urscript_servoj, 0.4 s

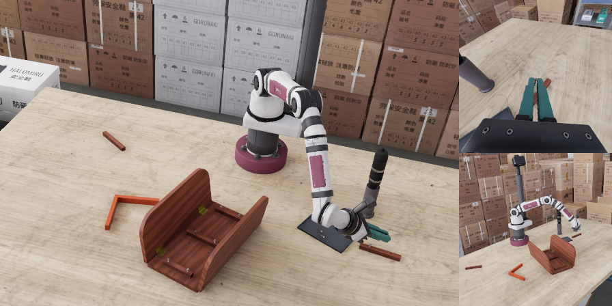R joints -29 66 73 40 82 33, 319 408 67, -47 70 -54, 87 46 -17, 6. Camera 1606 226 1195, -79 -16 -59, -25 97 7
servoj([-0.5038, 1.1435, 1.2702, 0.6984, 1.4325, 0.5797])
rq_move(236)

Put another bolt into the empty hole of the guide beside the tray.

servoj([-0.4954, 1.2967, 1.1306, 0.7970, 1.5425, 0.2652])
rq_move(255)
